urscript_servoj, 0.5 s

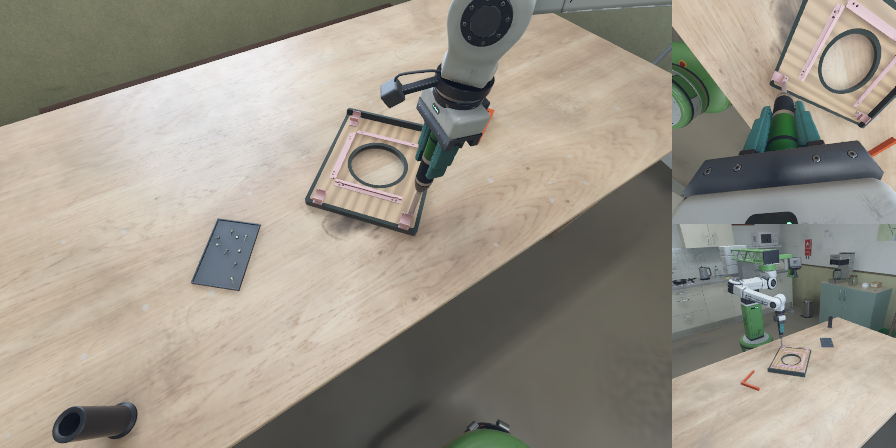R joints 75 97 -103 110 -86 75 -42, 709 -149 187, -1 2 -100, 97 -26 -1, 31. Torso joints 411. Base. Head -31 59. Camera 500 160 556, 44 -27 -86, -52 -85 0
servoj([1.3173, 1.7003, -1.7961, 1.9131, -1.5074, 1.3105, -0.7385])
rq_move(171)
set_torso([0.411])
set_base([0.000, 0.000, 0.0000])
set_head([-0.5457, 1.0326])

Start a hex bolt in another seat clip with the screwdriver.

servoj([1.3195, 1.7011, -1.7958, 1.9218, -1.5160, 1.3039, -0.7304])
rq_move(254)
